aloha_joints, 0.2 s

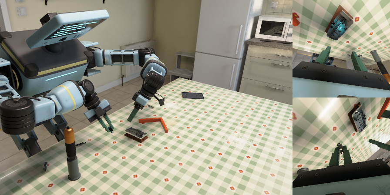R joints 120 18 -94 123 -126 83 -45, 456 21 860, 49 21 -84, 35 84 42, 13. L joints 126 40 -97 93 -57 81 73, 486 143 877, -35 -36 -87, 43 -88 19, 66. Torso joints 334. Base. Camera 1111 -628 1429, -53 74 -41, 81 59 3
[2.202, 0.702, -1.698, 1.628, -0.995, 1.420, 1.266, 0.60, 2.103, 0.317, -1.645, 2.141, -2.204, 1.446, -0.784, 0.12, 0.334, 0.000, 0.000, 0.000]

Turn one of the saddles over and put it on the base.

[2.162, 0.702, -1.681, 1.569, -0.888, 1.443, 1.292, 0.60, 2.083, 0.314, -1.605, 2.158, -2.228, 1.439, -0.630, 0.09, 0.333, 0.000, 0.000, 0.000]
